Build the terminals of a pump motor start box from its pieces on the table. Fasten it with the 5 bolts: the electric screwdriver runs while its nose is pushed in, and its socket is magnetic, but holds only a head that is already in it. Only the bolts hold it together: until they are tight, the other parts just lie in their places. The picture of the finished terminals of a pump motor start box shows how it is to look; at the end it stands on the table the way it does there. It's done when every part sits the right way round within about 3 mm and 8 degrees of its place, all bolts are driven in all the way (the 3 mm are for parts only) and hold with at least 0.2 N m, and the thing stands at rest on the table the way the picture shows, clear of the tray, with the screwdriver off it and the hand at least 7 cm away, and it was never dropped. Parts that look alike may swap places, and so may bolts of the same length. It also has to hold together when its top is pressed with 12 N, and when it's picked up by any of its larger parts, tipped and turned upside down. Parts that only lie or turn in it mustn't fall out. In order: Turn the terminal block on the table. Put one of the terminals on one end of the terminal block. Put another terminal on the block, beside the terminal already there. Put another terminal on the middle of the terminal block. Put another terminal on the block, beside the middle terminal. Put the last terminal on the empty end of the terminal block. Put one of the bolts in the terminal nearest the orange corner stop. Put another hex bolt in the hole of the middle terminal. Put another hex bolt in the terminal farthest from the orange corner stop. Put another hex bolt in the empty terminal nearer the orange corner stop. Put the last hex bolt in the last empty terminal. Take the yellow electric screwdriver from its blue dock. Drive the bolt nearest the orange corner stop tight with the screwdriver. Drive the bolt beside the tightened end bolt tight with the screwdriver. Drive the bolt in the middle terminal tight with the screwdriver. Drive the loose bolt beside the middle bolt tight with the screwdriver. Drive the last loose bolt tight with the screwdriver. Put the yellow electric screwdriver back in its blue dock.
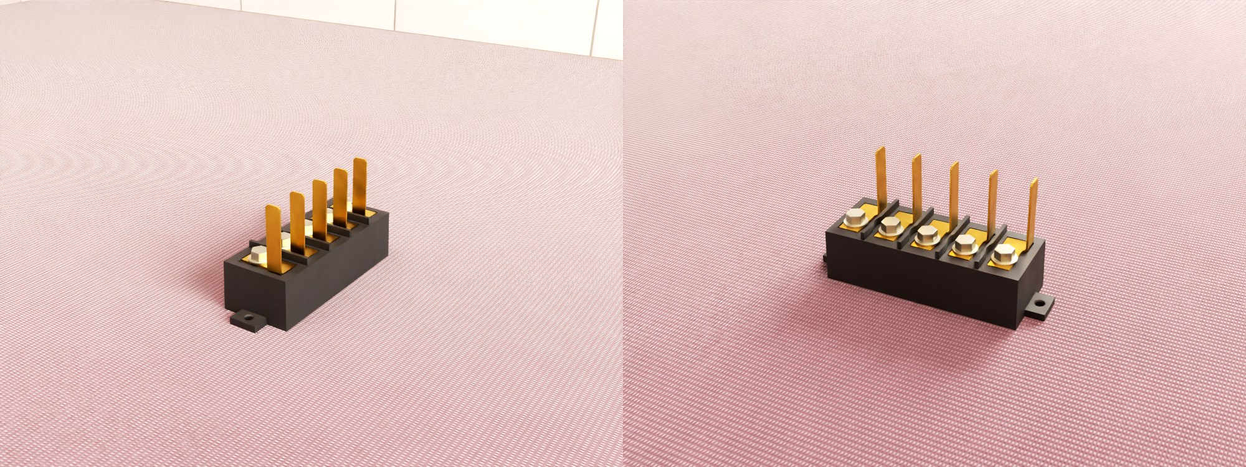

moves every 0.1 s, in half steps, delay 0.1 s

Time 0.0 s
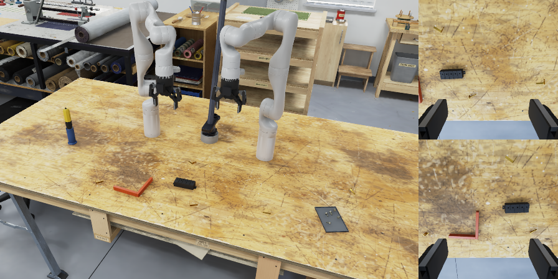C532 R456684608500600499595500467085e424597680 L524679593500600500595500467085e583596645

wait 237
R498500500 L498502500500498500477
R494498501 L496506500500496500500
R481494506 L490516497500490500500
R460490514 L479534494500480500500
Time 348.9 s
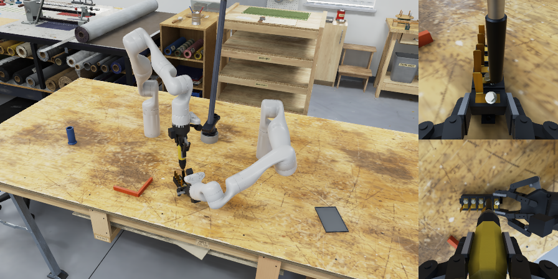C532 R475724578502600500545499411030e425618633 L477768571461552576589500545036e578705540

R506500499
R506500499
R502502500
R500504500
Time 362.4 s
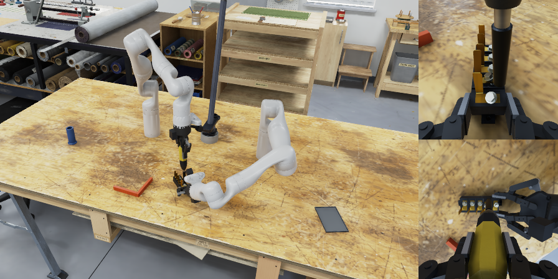C532 R476725578501600500545499411030e425619633 L478768571461552576589500545036e578705540

R500504500
hold
R500506500
hold
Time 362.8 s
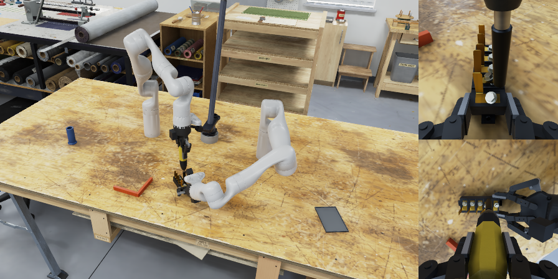C532 R476725578501600500545499411030e425619633 L478768571461552576589500545036e578705540

R500506500
hold
hold
R500506500
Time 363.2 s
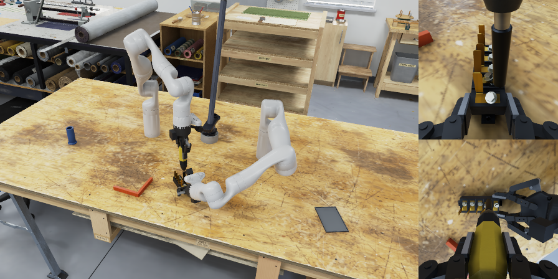C532 R476726577501600500545499411030e425619633 L478768571461552576589500545036e578705540

R500508500
hold
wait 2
R498508502
R498510502
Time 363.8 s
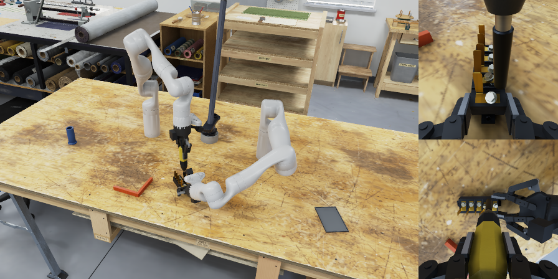C532 R476726577502600499545498411030e425619633 L478768571461552576589500545036e578705540

hold
R498510502
R498510502
hold
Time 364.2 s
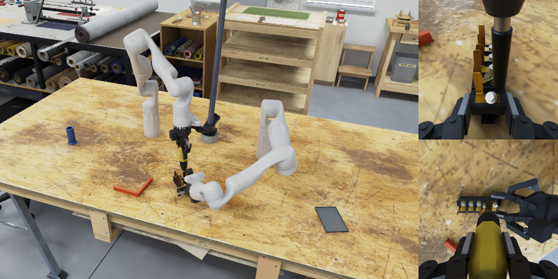C532 R476726577502600499545498411030e425619633 L478768571461552576589500545036e578705540

hold
hold
hold
hold
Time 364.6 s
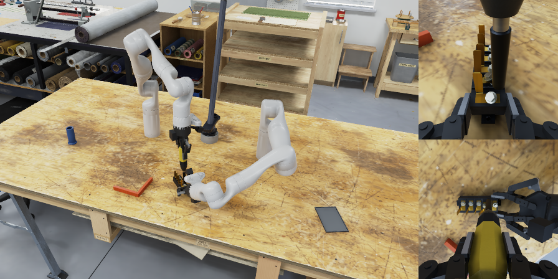C532 R476726577502600499545498411030e425619633 L478768571461552576589500545036e578705540

hold
hold
hold
hold
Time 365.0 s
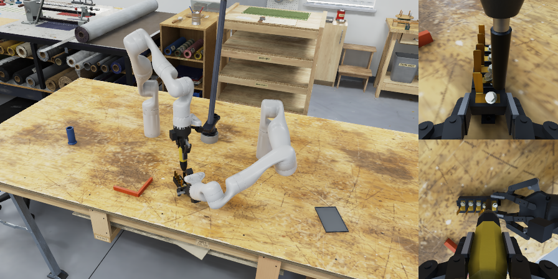C532 R476726577502600499545498411030e425619633 L478768571461552576589500545036e578705540

hold
hold
hold
hold
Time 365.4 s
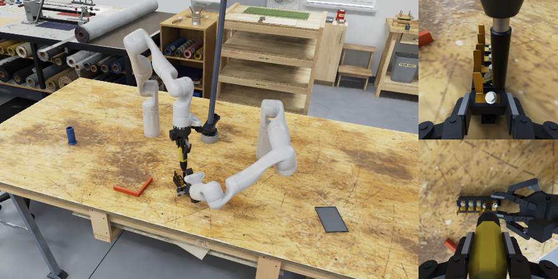C532 R476726577502600499545498411030e425619633 L478768571461552576589500545036e578705540

R498512504
hold
hold
R500510502
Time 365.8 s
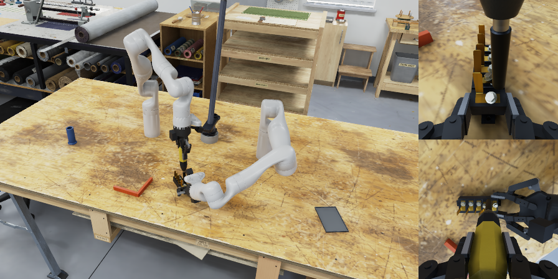C532 R476726577502600499545498411030e425619633 L478768571461552576589500545036e578705540

hold
hold
hold
hold
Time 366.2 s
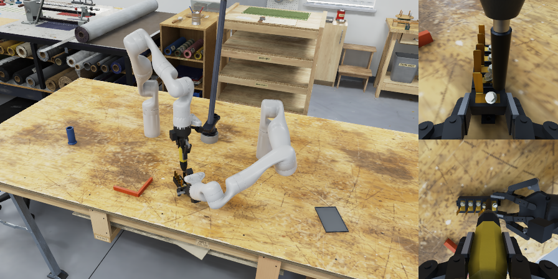C532 R476726577502600499545498411030e425619633 L478768571461552576589500545036e578705540

hold
hold
hold
hold
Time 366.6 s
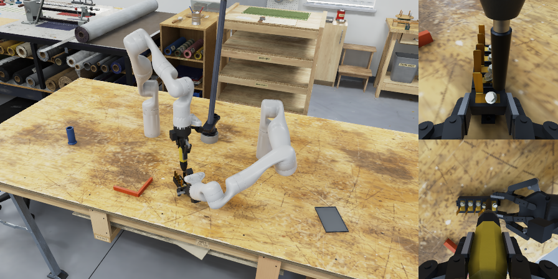C532 R476726577502600499545498411030e425619633 L478768571461552576589500545036e578705540

hold
hold
R498512504
hold
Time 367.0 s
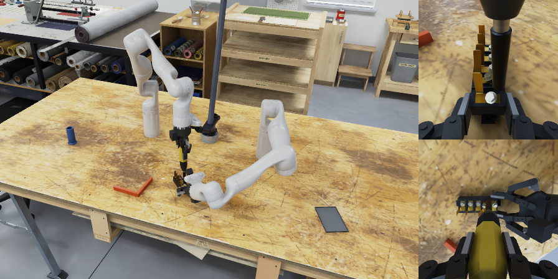C532 R476726577502600499545498411030e425619633 L478768571461552576589500545036e578705540

hold
hold
hold
hold
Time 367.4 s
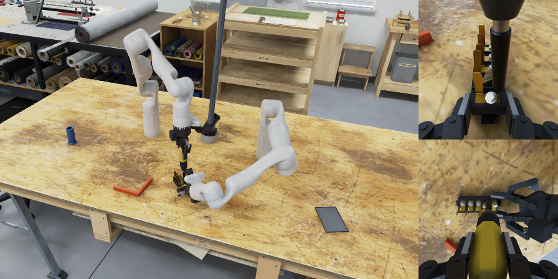C532 R476726577502600499545498411030e425619633 L478768571461552576589500545036e578705540

hold
hold
hold
hold
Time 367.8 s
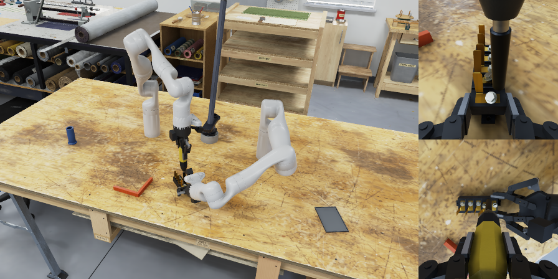C532 R476726577502600499545498411030e425619633 L478768571461552576589500545036e578705540

hold
hold
hold
hold
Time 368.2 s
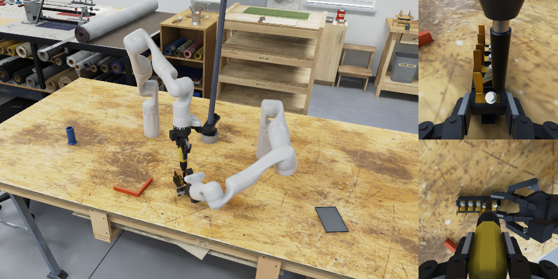C532 R476726577502600499545498411030e425619633 L478768571461552576589500545036e578705540

hold
hold
R500514504
hold
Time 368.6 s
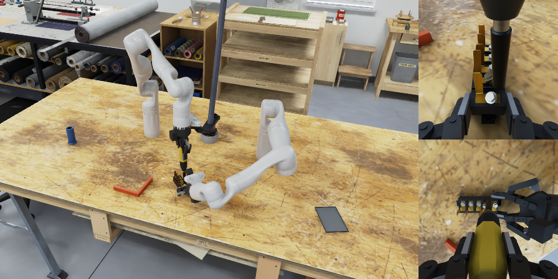C532 R476726577502600499545498411030e425619633 L478768571461552576589500545036e578705540

hold
hold
hold
hold
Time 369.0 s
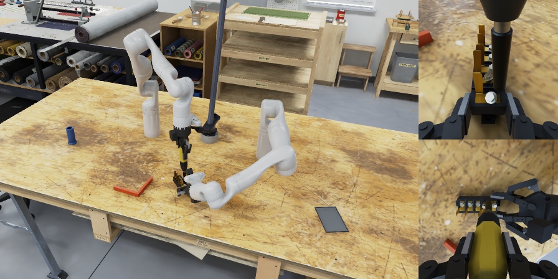C532 R476726577502600498545498411030e425619633 L478768571461552576589500545036e578705540

hold
R497514506
hold
hold
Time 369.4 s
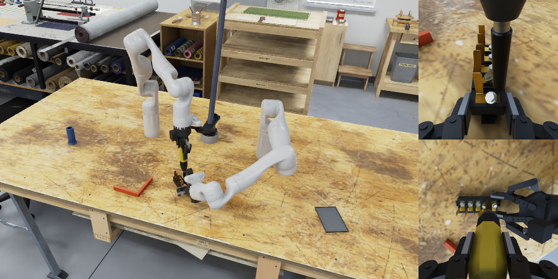C532 R476726577502600498545498411030e425619633 L478768571461552576589500545036e578705540

hold
hold
hold
hold
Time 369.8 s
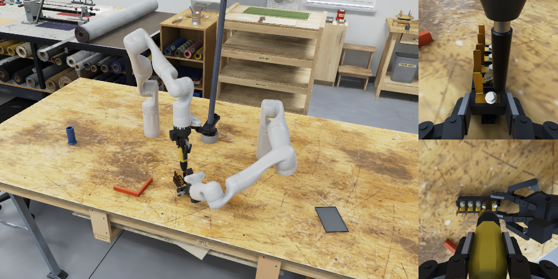C532 R476726577502600498545498411030e425619633 L478768571461552576589500545036e578705540

hold
R500512504
R498508504
R498502504
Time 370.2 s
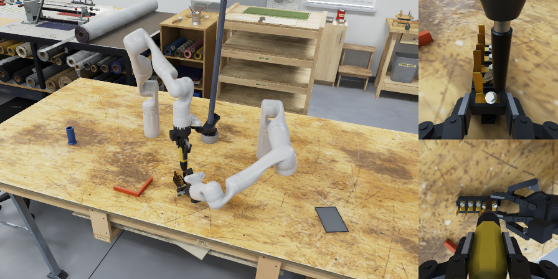C532 R476726577502600499545498411030e425619633 L478768571461552576589500545036e578705540

R500496504
R500490502
R500488500
R500480498
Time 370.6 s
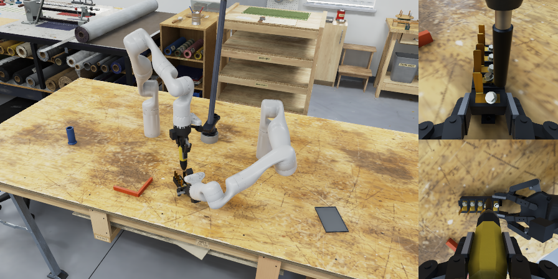C532 R476725578501600500545499411030e425619633 L478768571461552576589500545036e578705540

R500478500
R500480502
R498484504
R495488510
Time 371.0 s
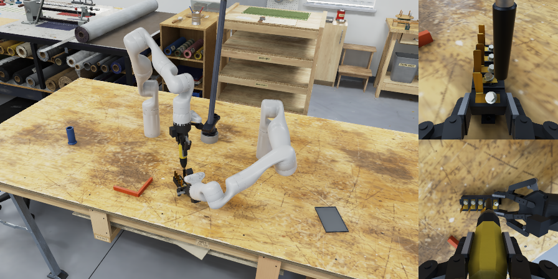C532 R476721578501600500545499411030e425618635 L478768571461552576589500545036e578705540

R490494515
R490498517
R490498515
R495498510
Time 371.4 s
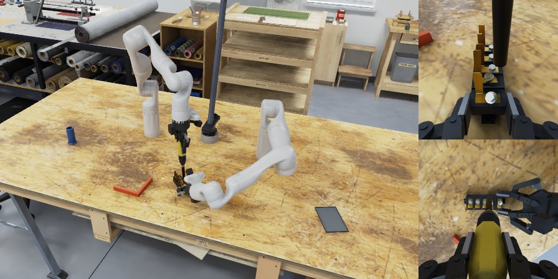C532 R474720581501600500545499411030e424615637 L478768571461552576589500545036e578705540

hold
hold
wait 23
R500500498
R501502494
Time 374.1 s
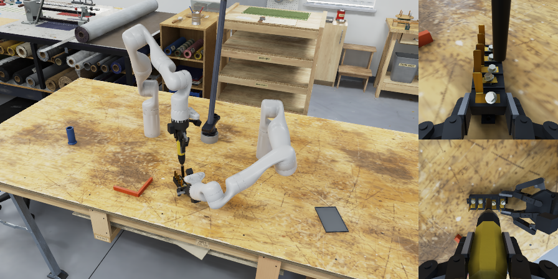C532 R474720582501600500545499411030e424615638 L478768571461552576589500545036e578705540

R499504486
R500508480
R502508484
R503508492
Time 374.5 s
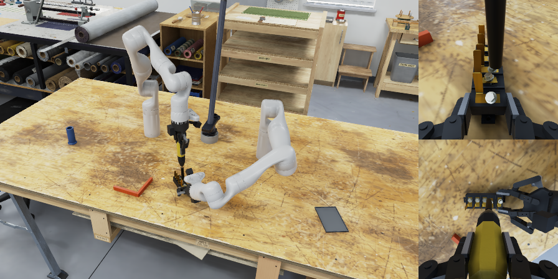C532 R474722578501600500545499411030e424618635 L478768571461552576589500545036e578705540

R502502496
R502504498
R502504500
R502504500
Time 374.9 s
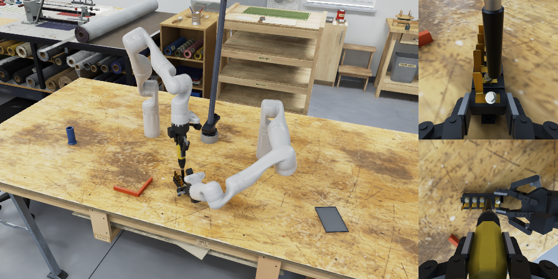C532 R474723578502600500545499411030e424618634 L478768571461552576589500545036e578705540

R502502500
R502502500
R504502500
R506502499
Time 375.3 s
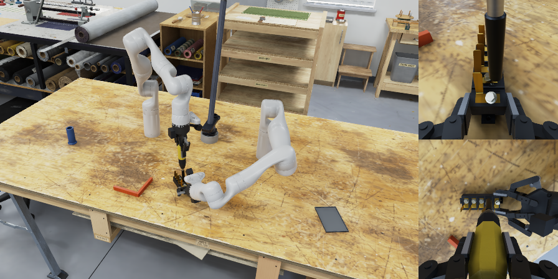C532 R475724578501600500545499411030e425618634 L478768571461552576589500545036e578705540

R506504499
R504500496
R502504498
R500506500
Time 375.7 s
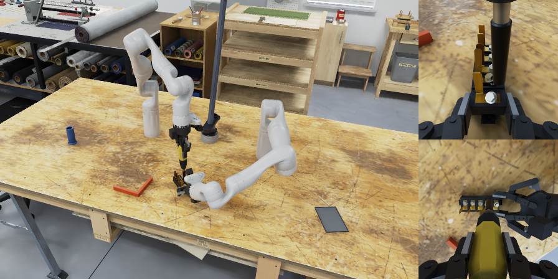C532 R476724577502600500545499411030e425619633 L478768571461552576589500545036e578705540

R500508502
R498508502
R496508500
hold
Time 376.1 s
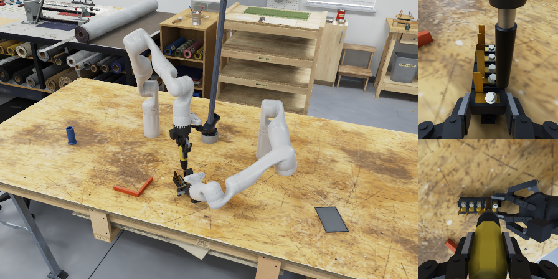C532 R477725577502600499545498411030e425619633 L478768571461552576589500545036e578705540

R494508499
hold
hold
R494510501
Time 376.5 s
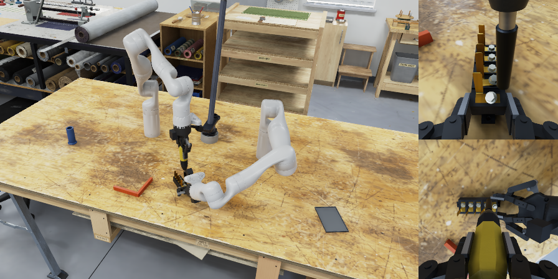C532 R476725577503600499545498411030e425619633 L478768571461552576589500545036e578705540

hold
hold
hold
R496508502
hold
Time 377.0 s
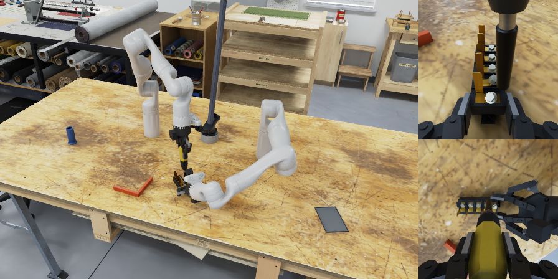C532 R476725577503600499545498411030e425619633 L478768571461552576589500545036e578705540

R494510501
hold
hold
R494512501
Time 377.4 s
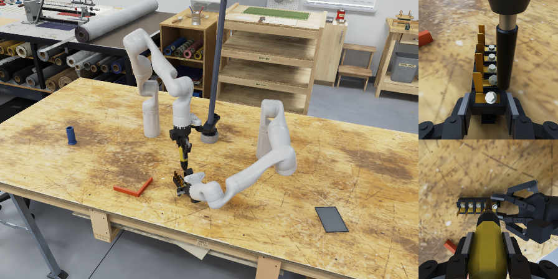C532 R477725577503600499545498411030e425619633 L478768571461552576589500545036e578705540

hold
hold
hold
hold
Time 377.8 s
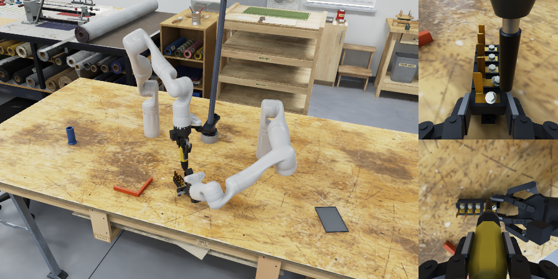C532 R477726577504600499546498411030e425619633 L477768571461552576589500545036e578705540

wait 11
R492512503
hold
R492512501
hold
hold
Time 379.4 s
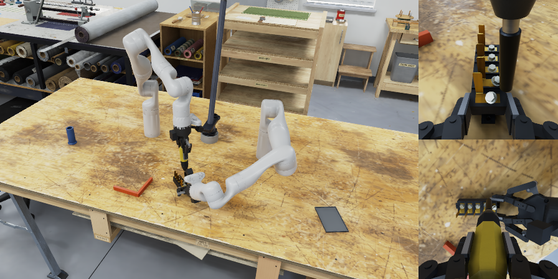C532 R477726577504600499546498411030e425619633 L477768571461552576589500545036e578705540

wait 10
R492512501
hold
hold
R492512503
hold
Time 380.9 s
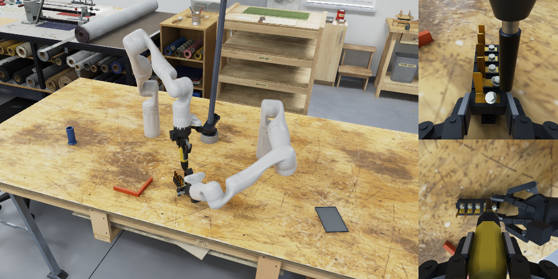C532 R477726577504600499545498411030e425619633 L477768571461552576589500545036e578705540

hold
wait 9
R494514501
hold
hold
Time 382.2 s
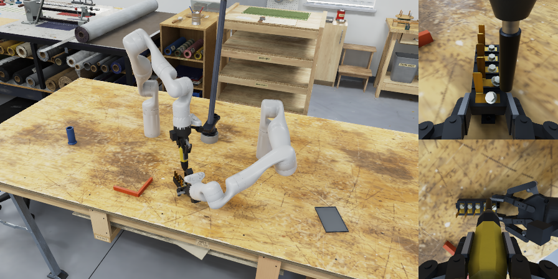C532 R477726577503600499545498411030e425619632 L477768571461552576589500545036e578705540

R492514503
hold
hold
hold
hold
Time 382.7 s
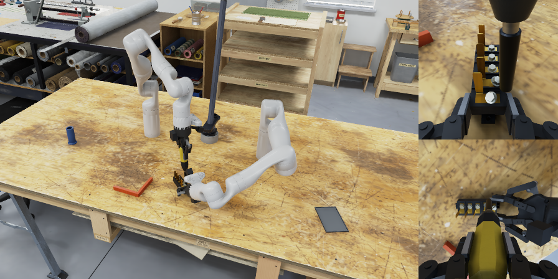C532 R477726577503600499545498411030e425619633 L477768571461552576589500545036e578705540

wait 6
R492512503
R492508503
R492502503
R492498503
R492494503
R492488501
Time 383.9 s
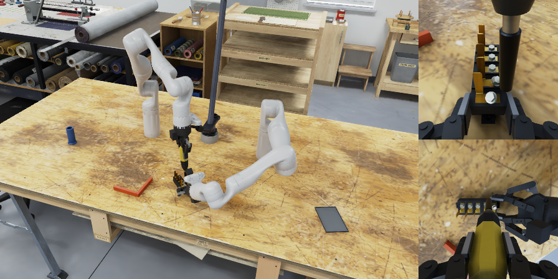C532 R477725577503600499545498411030e425619633 L477768571461552576589500545036e578705540

R494484499
R500480500
R500480500
R500484502
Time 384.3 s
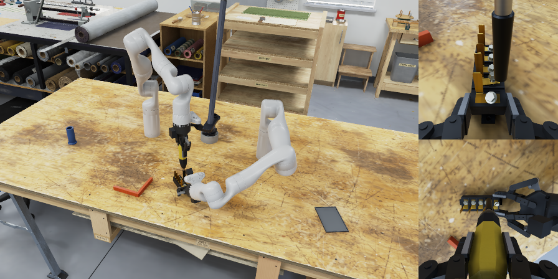C532 R476722578501600500545499411030e425618634 L477768571461552576589500545036e578705540

R495488508
R493492513
R490494517
R490498517
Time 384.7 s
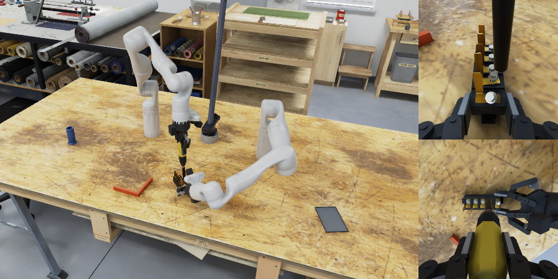C532 R475720580501600500545499411030e424616637 L477768571461552576589500545036e578705540

R495498510
R500498504
hold
hold
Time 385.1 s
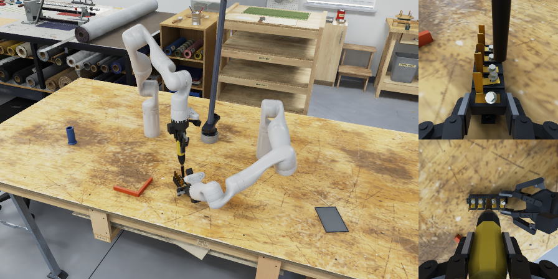C532 R474720582501600500545499411030e423615638 L477768571461552576589500545036e578705540

R500498500
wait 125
R500498502498500500500
R500500504496500500500
R499502510490500499500
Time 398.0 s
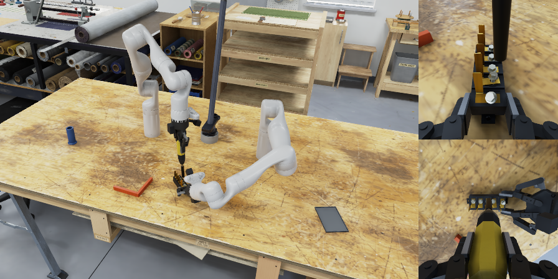C532 R474720582502600499545498411030e423614639 L477768571461552576589500545036e578705540

R496506518482500498500
R495508526476502498500
R493510529472502495500
R493510531472500495500
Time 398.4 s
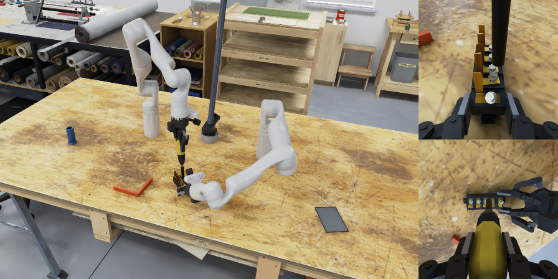C532 R473722586503599485544486412030e423607651 L477768571461552576589500545036e578705540

R491510529474500495500
R493508525478500498500
R496506518486500499500
R499502508
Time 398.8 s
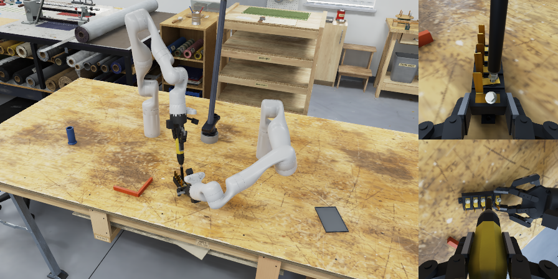C532 R472725591505595468544469416030e424602663 L477768571461552576589500545036e579705540

R500504500
R502504498500500500500
R502506498
R502504498
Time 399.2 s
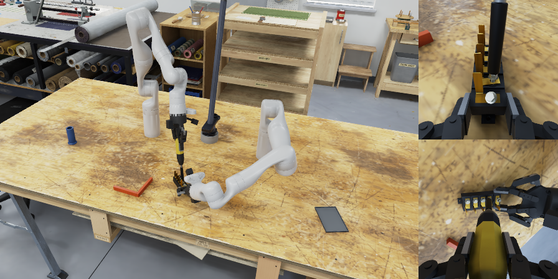C532 R472726591505594467544468416030e424602662 L477768571461552576589500545036e578705540

R500504498
R500504496
R501500492504500500500
R503496486510500503500
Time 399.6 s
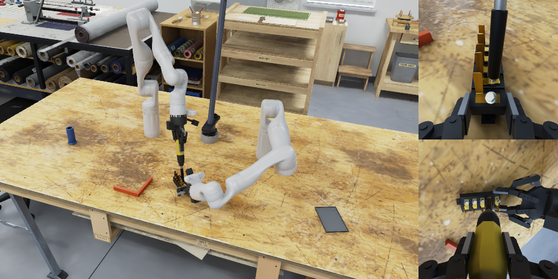C532 R472727591505594467544468416030e424603661 L477768571461552576589500545036e578705540

R504494478514500503500
R507494475518500504500
R509494473520500504500
R511496473519500506500
